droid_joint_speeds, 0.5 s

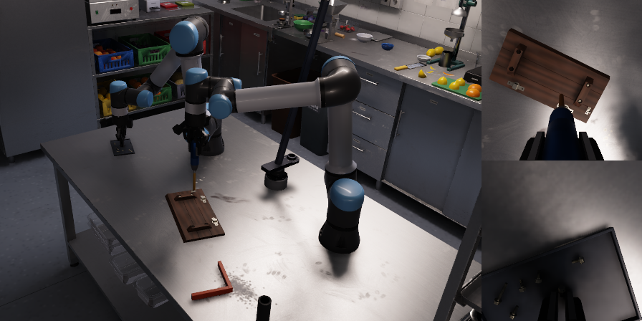R joints -54 8 136 143 90 165, 399 -658 788, 0 0 -100, -63 -78 0, 7. L joints 42 9 91 102 91 49, 388 -51 1032, 1 0 -100, 13 -99 0, 32. Camera 1267 1269 1892, -56 -67 -50, -79 62 5

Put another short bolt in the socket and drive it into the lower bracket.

[0.00, 0.00, 0.00, 0.00, 0.00, 0.00, 1.00, 0.00, 0.00, 0.00, 0.00, 0.00, 0.00, 0.74]
